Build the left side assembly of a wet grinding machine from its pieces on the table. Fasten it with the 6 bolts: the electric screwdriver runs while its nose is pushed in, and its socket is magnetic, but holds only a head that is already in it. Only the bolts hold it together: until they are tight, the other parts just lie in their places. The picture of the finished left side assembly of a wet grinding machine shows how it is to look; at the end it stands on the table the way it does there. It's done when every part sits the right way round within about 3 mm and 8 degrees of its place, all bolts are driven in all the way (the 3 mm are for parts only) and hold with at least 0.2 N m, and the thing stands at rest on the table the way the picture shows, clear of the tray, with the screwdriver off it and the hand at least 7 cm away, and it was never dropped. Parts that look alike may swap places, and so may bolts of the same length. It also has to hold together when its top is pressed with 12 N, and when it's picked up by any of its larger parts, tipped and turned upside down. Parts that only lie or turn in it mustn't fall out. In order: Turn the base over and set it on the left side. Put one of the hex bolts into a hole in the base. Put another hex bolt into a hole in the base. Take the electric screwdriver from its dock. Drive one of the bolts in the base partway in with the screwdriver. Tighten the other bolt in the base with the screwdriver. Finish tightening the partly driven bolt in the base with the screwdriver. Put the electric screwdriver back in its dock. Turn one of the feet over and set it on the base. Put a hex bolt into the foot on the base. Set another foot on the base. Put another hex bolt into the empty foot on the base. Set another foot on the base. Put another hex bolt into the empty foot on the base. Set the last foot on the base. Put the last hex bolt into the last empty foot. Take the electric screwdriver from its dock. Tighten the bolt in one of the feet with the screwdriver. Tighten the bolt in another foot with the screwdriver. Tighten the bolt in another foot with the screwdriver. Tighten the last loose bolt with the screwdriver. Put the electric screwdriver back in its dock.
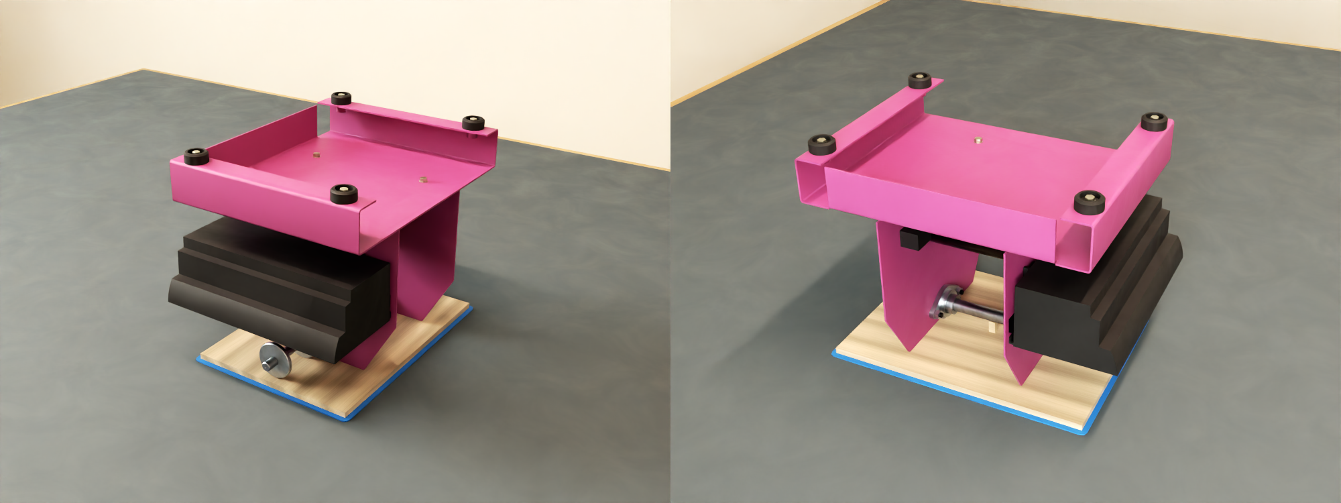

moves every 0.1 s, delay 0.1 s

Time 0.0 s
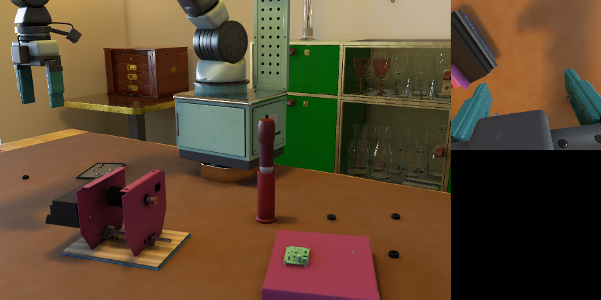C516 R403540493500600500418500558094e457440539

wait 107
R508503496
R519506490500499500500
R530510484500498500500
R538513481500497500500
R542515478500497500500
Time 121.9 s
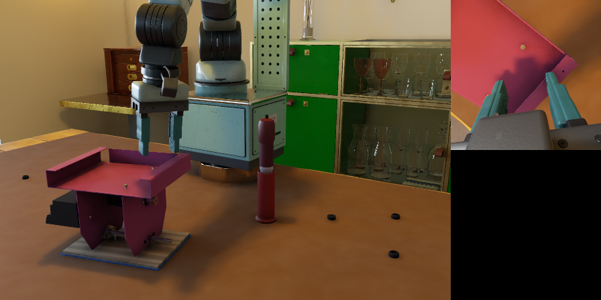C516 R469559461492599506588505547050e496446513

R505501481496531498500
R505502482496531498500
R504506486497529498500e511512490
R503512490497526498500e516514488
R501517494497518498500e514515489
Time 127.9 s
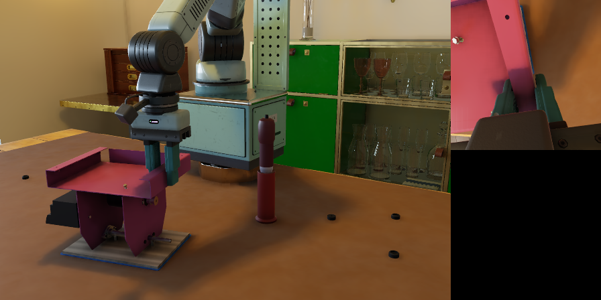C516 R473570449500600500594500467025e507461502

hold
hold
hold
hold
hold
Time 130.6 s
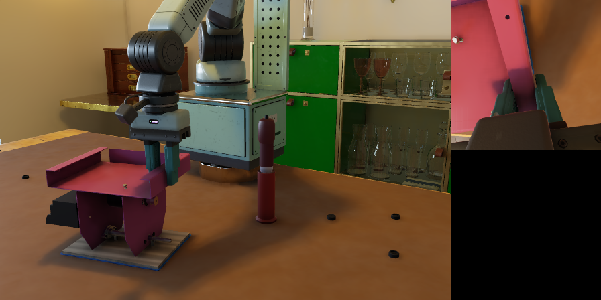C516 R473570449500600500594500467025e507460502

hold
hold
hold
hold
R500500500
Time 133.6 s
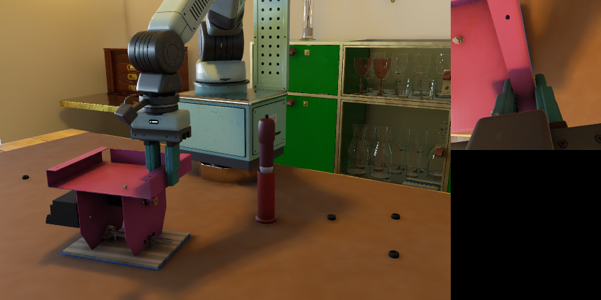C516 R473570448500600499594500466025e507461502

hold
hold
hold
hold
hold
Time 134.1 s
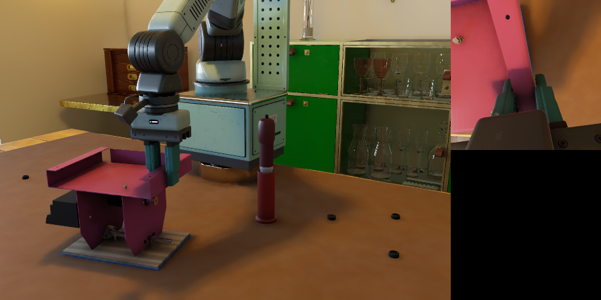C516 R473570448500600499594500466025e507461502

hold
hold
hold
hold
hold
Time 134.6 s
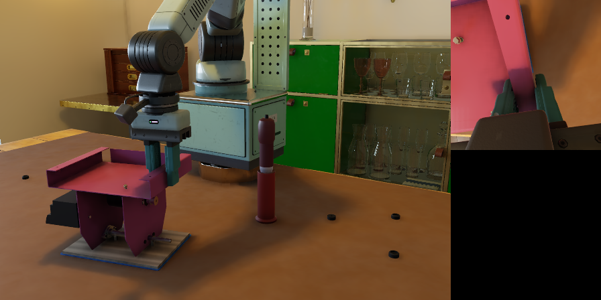C516 R473570448500600499594500466025e507461502

hold
hold
hold
hold
hold
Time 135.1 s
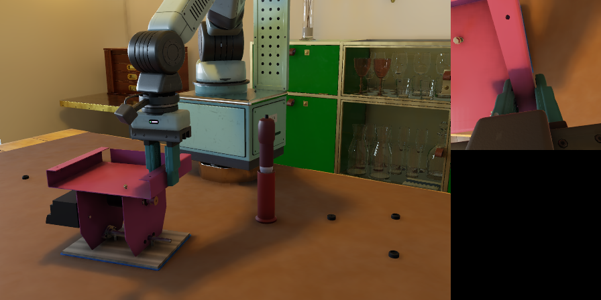C516 R473570448500600499594500466025e507461502

hold
hold
hold
R500500500500500500525
hold
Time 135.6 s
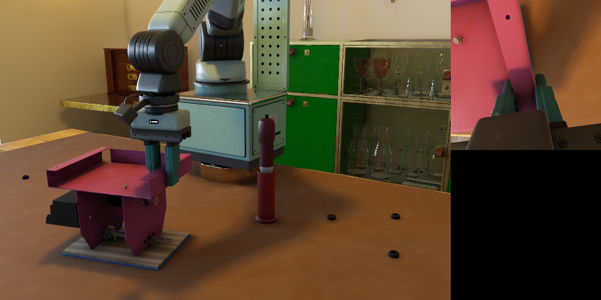C516 R473570448500600499594499466025e507461502

hold
hold
hold
hold
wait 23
R500490499
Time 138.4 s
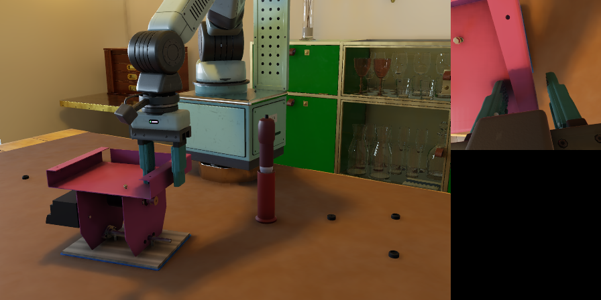C516 R473570448500600499594500466050e507461502

R500478499500499500500
R502470501500494500500
R505467504500487501500
R514467511501480500500
R523466518501473500540
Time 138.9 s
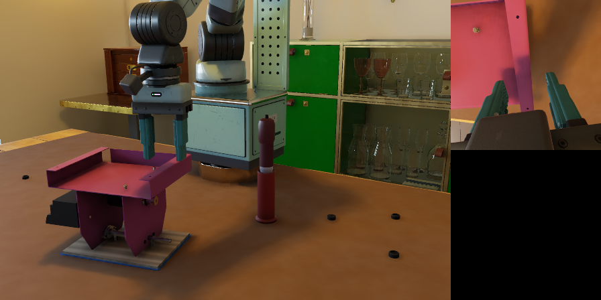C516 R475557449500600499598500479050e508454507

R526470521500470500540
R527474521500469500540
R529479520501468500533
R531484519501468500500
R531491519500469500500
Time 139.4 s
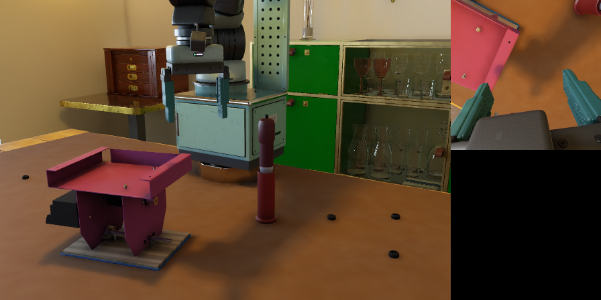C516 R489542460500600500593500537094e511439523

R532495520500468500500
R533497521501469500500
R535497522501469500500
R536499525500468500500
R536502527500469499500
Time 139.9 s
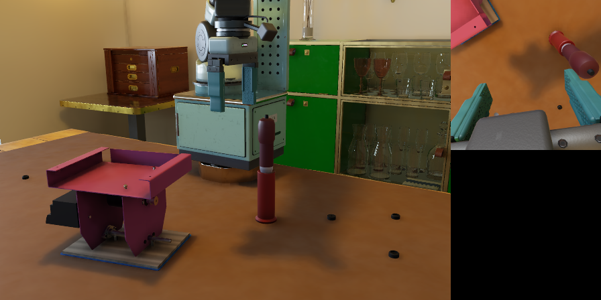C516 R506540471499600500561500579094e512431535

R534502529501472499500
R530500529500475500500
R520504521500482500500
R509509511500491500500
R503509505501496500500
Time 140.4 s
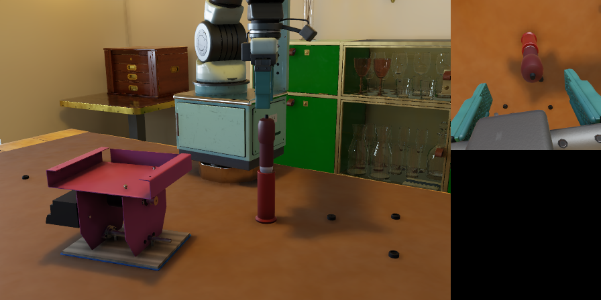C516 R522542486500600499514501599094e513427545

R501505501
hold
hold
R500500500
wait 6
R500501500500500500468
R501509501
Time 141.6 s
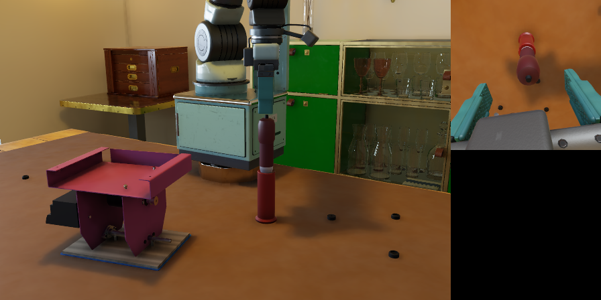C516 R523544486500600500512500599094e514428544

R503519502
R502525502
R500527501
R500528500
R500527499
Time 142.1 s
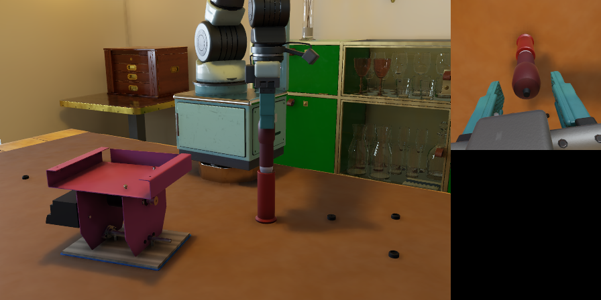C516 R523554487500600500512500599062e517431537

R500523500
R500519502
R500512502
R500505500
hold
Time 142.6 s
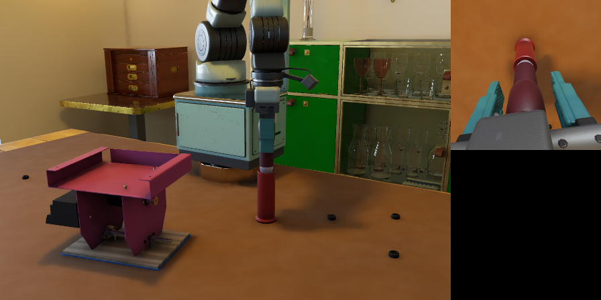C516 R523565487500600500512500599062e519437529

hold
R500500500
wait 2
R500500500500500500460
R500500500500500500460
R500500500500500500460
R500500500500500500460
R500500500500500500460
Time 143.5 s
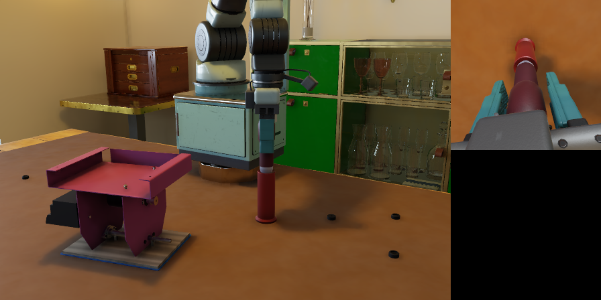C516 R523566487500600500512500599044e519437529

R500500500500500500490
R500500500500500500490
R500500500500500500490
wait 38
R500498500
R499487500
R499474500
R500465500
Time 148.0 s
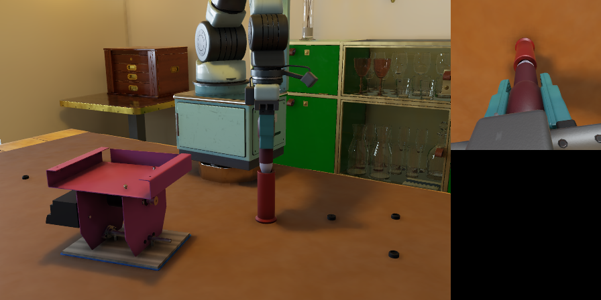C516 R523562487500600500512500599037e519436530

R502463500
R501462501
R499462501
R499462500
R498462498
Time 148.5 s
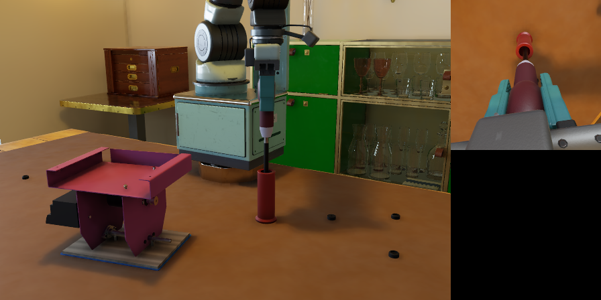C516 R523542488500600500512500599037e514427544

R497461497
R495463495e485493516
R486465489
R476471484
R467477481
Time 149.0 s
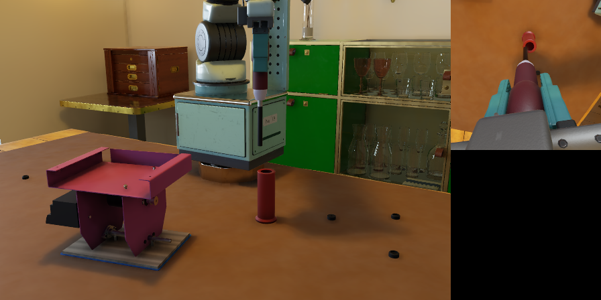C516 R520524485500600500512500599037e507423554

R460483479
R455491482
R450495486
R451499489
R453501490499500500500
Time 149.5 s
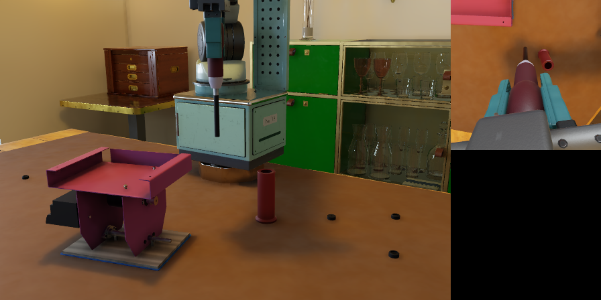C516 R495516475500600500512500599037e503424549

R452505488
R453509487
R457513487
R464515488
R476515490
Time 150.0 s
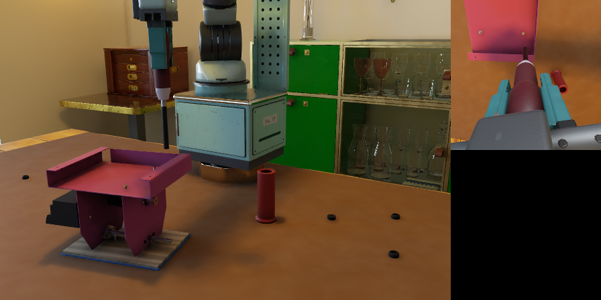C516 R472520468500600500512500599037e497428539

R488513494
R496507497
R498502500
R499500501
hold
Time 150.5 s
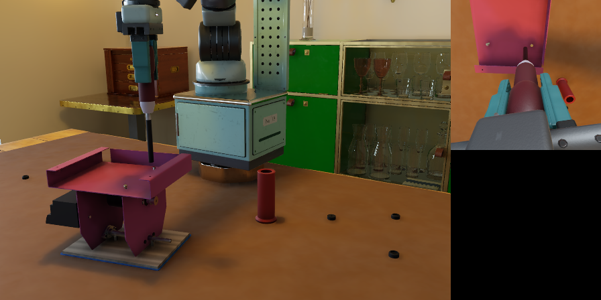C516 R465526466500600500512500599037e494432533

R500499500
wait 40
R500500502
R500501504
R500502505
R500502505
R500502504
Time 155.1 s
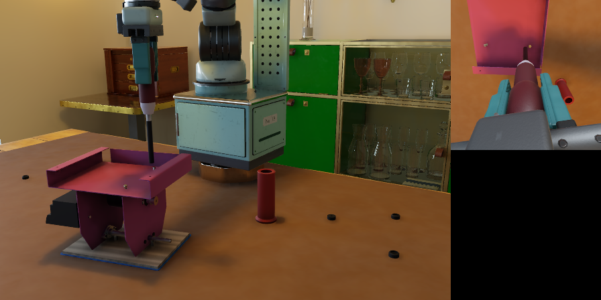C516 R465527467500600500512500599037e494431534

R500502504
R501502504
R501503504
R500503502
R499503501
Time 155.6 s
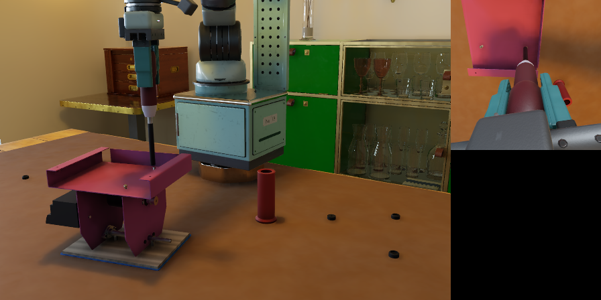C516 R465529469500600500512500599037e494431535

R500502500
R500501500
R500501500
R500499500
hold
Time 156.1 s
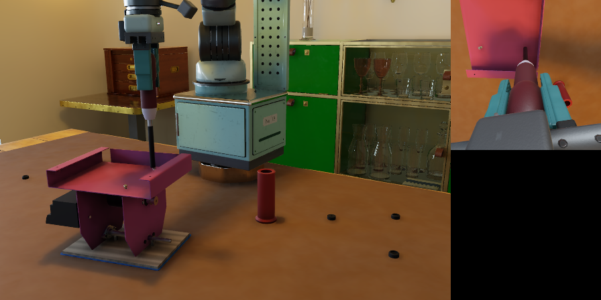C516 R465530469500600500512500599037e494431534

hold
hold
hold
hold
hold
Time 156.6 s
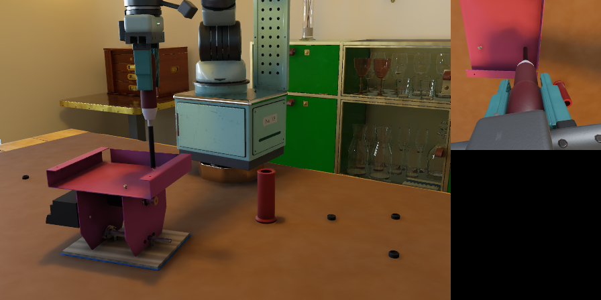C516 R465530469500600500512500599037e494431534

hold
hold
R500500501
R498501503499500499500
R494502507496500496500
R490502510494500493500
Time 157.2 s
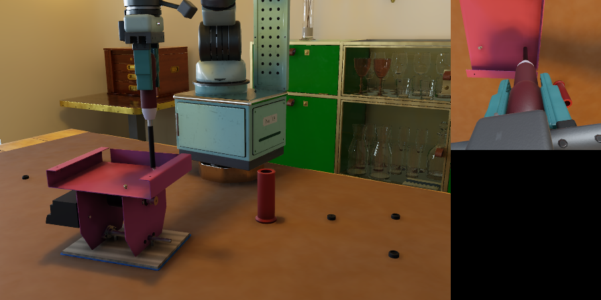C516 R465530470501600499512501599037e493431535

R488502511493500492500
R489502511492500492500
R491502510493500493500
R493501508494500495500
R496500504497500497500
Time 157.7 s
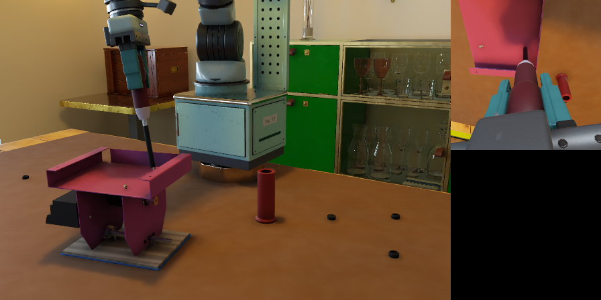C516 R459531475514598485513513598037e487428541

R499499501
hold
hold
hold
hold
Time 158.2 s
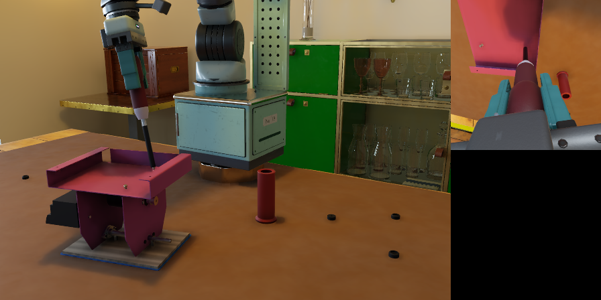C516 R458531476517597483514515598037e486428542

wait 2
R500500500
R500501500
R500501500
hold
R500502500
hold
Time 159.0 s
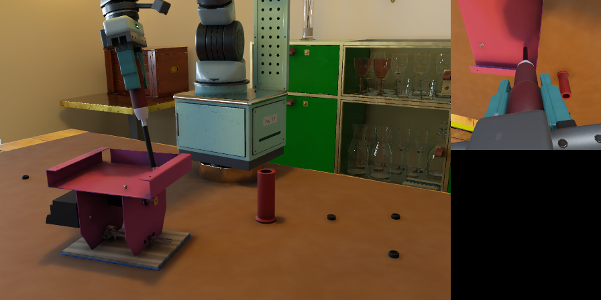C516 R458531476517597483514515598037e485428542

hold
hold
hold
R498502502499500499500
R494503506495500496500
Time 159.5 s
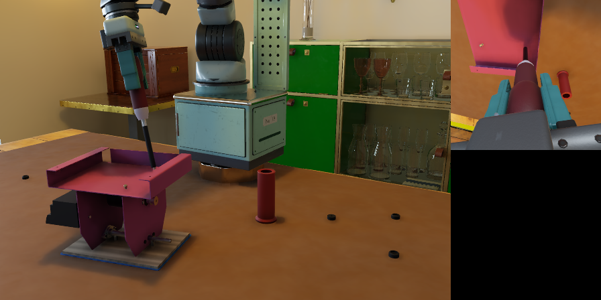C516 R458531476518597482514515598037e485428542

R491503505497499495500
R493500497503499496500
R498498491508499499500
R502498490509499503500
R506499492507499506500
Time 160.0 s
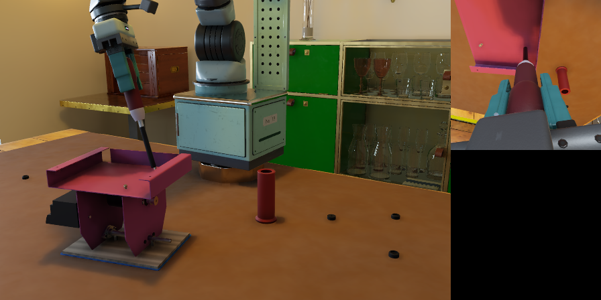C516 R455532476525596484514513598037e482430539

R510500496504500508500
R511501501500501509500
R510502505496501508500
R507502508493501505500
R503502511491501502500
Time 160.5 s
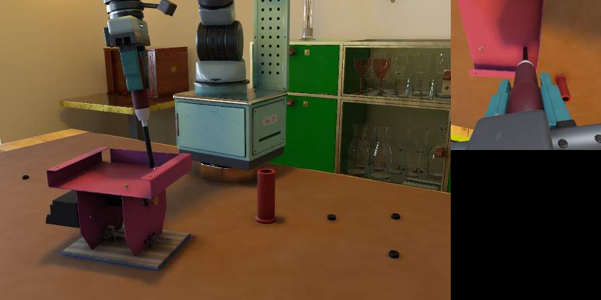C516 R459531474512599489512510599037e488428540

R498502511492500498500
R494501508494499494500
R491501504496499492500
R490502500500499491500
R494501496503499494500
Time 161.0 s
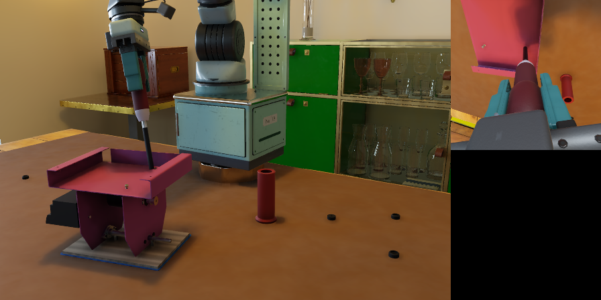C516 R458533479516596475514523596037e485426546

R502499493506500501500
R506498493506500504500
R504498496503500503500
R501499499
hold
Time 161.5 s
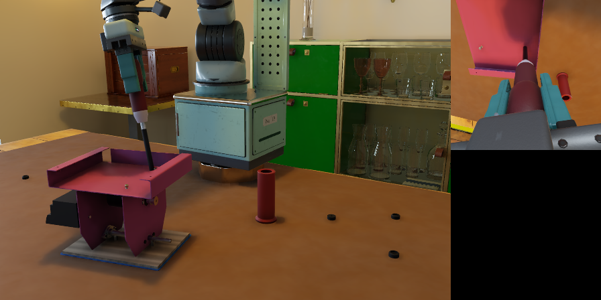C516 R458533476517597483513515598037e485428542

hold
Re493500504
R500497500
R500492500
R501489499
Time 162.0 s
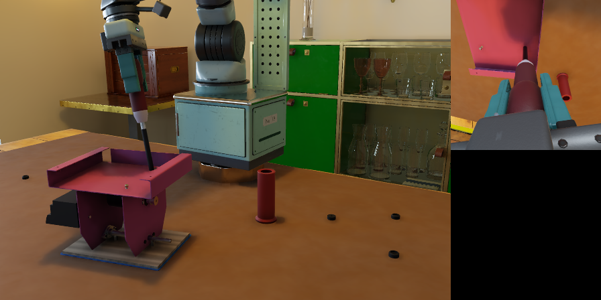C516 R458532476516597483513515598037e484428543

R501488497501500501500
R503489493503500503500
R507493488505500505500
R509495485507500507500
R510496484507500507500
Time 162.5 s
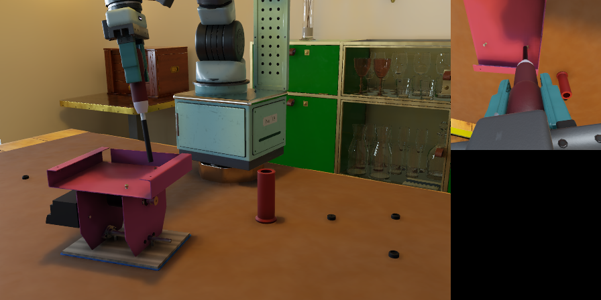C516 R459527474514598486513512598037e486428542

R509497486507500506500
R508497488506500506500
R506497491504500505500
R503498494
hold
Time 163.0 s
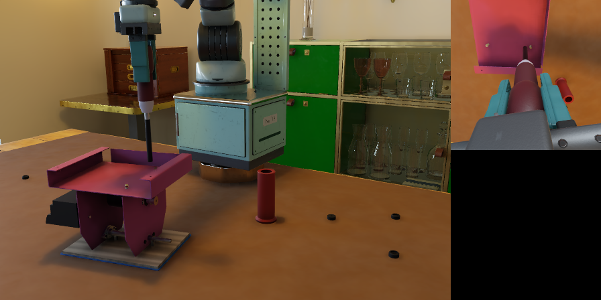C516 R464526467501600499512501599037e491431535

R500499499
hold
hold
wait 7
R501500502
R501501503
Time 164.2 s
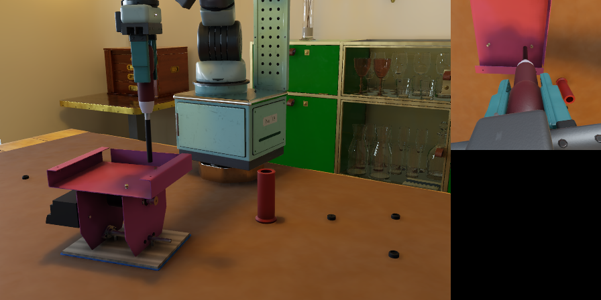C516 R464526466500600499512501599037e491431534

R502502503
R502502504
R503502505
R502502504501500500500
R502502504
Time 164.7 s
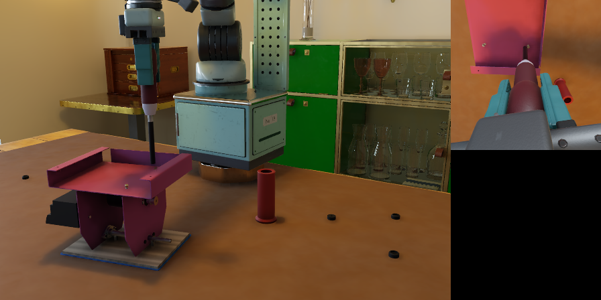C516 R466527468500600499512501599037e492431535

R502503504
R501503502
R500502501
R500502501
R500502500
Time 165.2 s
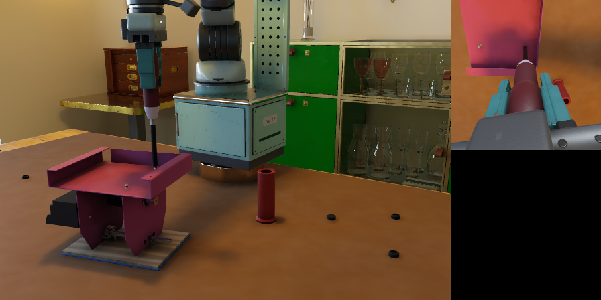C516 R466529469500600500512500599037e492431535

R500502500
R500502500
R500501500
R500499500
hold
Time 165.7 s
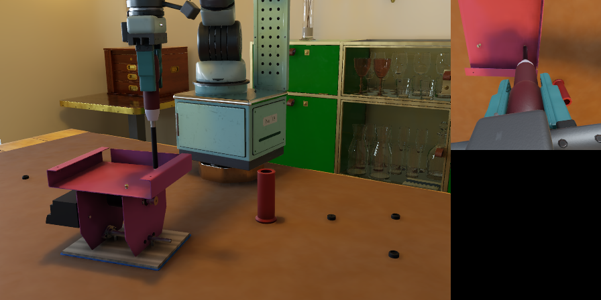C516 R466530469501600500512500599037e492431535

hold
hold
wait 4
R500500500500500501500
R502501501
R507502501500500505500
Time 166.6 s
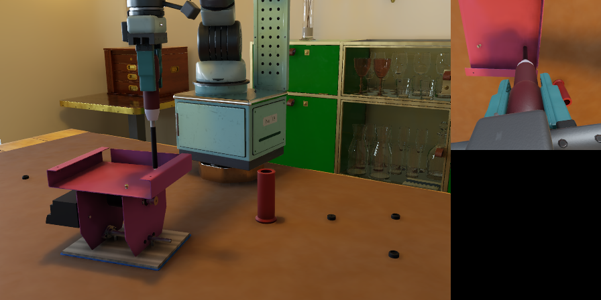C516 R466530469500600500512500599037e492431535

R513502501500500509500
R515501501500500511500
R515502501499500511500
R514501501499500510500
R513501501500500508500
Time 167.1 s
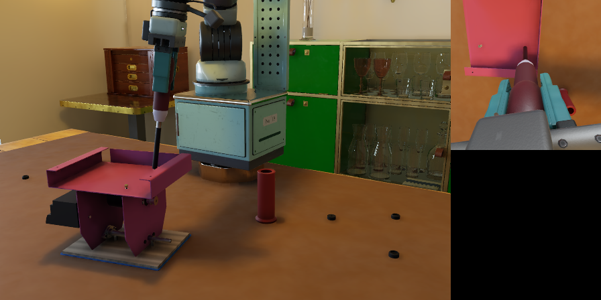C516 R472531470486599499512503599037e499429537

R508500500500500505500
R503500500
hold
hold
hold
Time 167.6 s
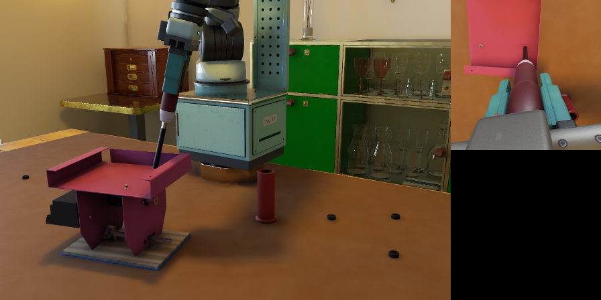C516 R476532470475597498512505599037e503429537

hold
hold
R500500500
hold
R500501500
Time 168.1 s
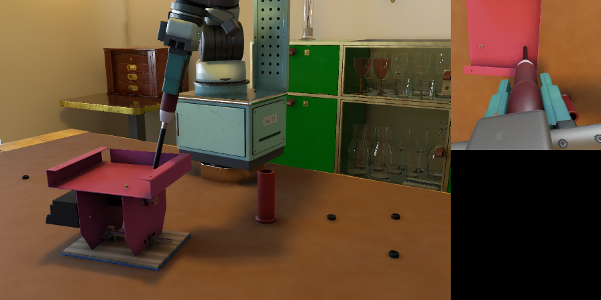C516 R476532470475597498511505599037e503429537

R500501500
hold
hold
R500502500
hold
hold
